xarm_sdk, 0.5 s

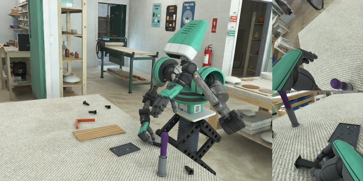R 307 67 14, -26 66 -71, 93 36 0, 3, tips 16 33 124, 16 57 126, 6 45 63, -10 43 56, -22 42 51. L 445 341 316, 0 0 -100, -100 0 0, 96, tips 15 12 123, 21 -106 124, 4 -106 125, -13 -107 122, -28 -104 102. Base. Camera 1093 1198 686, -49 -84 -25, -87 49 5
right.set_servo_cartesian([307.3, 66.5, 13.8, 179.8, -45.0, 111.6])
right.set_gripper_position(26)
right.move_thumb(15.5, 32.9, 124.5)
right.move_index(15.9, 56.7, 125.7)
right.move_middle(6.4, 44.8, 63.0)
right.move_ring(-10.1, 43.1, 55.8)
right.move_little(-22.0, 41.7, 50.7)
left.set_servo_cartesian([444.8, 341.0, 315.5, 179.9, 0.3, -89.9])
left.set_gripper_position(850)
left.move_thumb(15.0, 12.0, 123.1)
left.move_index(21.1, -105.7, 124.2)
left.move_middle(4.0, -106.2, 125.3)
left.move_ring(-12.6, -106.9, 121.5)
left.move_little(-28.2, -104.4, 102.2)
base.move(0.0, 0.0, 0.0)

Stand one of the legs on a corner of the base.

right.set_servo_cartesian([306.1, 66.2, 45.5, 179.7, -45.0, 111.6])
right.set_gripper_position(0)
right.move_thumb(15.8, 44.4, 120.9)
right.move_index(17.7, 44.9, 121.5)
right.move_middle(6.4, 44.8, 62.8)
right.move_ring(-10.6, 43.6, 55.9)
right.move_little(-21.7, 41.7, 50.6)
left.set_servo_cartesian([444.9, 340.9, 315.5, 179.9, 0.3, -89.9])
base.move(-0.1, 0.3, 0.0)
